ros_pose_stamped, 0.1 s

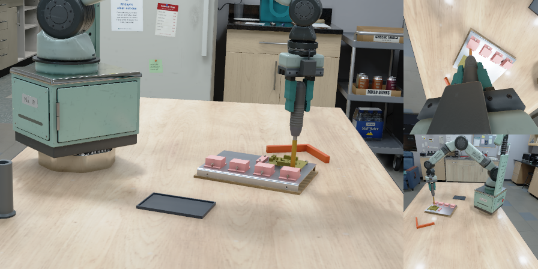R 446 324 195, -1 0 -100, -40 -92 0, 31. Camera 1439 -890 502, -71 66 -24, 67 74 4
pose: {position: {x: 0.4457, y: 0.3238, z: 0.1949}, orientation: {x: 0.979, y: -0.206, z: -0.003, w: 0.001}}
gripper: {position: 0.0311}

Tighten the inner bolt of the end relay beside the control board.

pose: {position: {x: 0.4457, y: 0.3238, z: 0.1919}, orientation: {x: 0.978, y: -0.206, z: -0.002, w: -0.001}}
gripper: {position: 0.0000}
